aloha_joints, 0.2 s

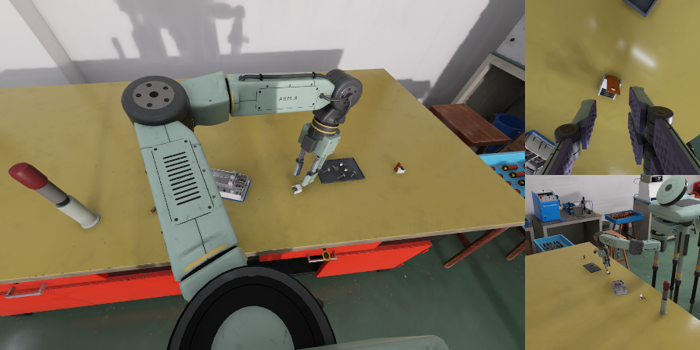R joints -27 106 90 109 -112 -99 155, 602 -170 74, -15 21 -97, -83 -56 1, 31. Torso joints 577. Base. Camera 232 -8 541, 63 -7 -77, -11 -99 0
[-0.476, 1.850, 1.573, 1.902, -1.954, -1.721, 2.703, 0.26, 0.577, 0.000, 0.000, 0.000]

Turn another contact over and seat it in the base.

[-0.514, 1.864, 1.588, 1.881, -2.024, -1.668, 2.430, 0.26, 0.577, 0.000, 0.000, 0.000]
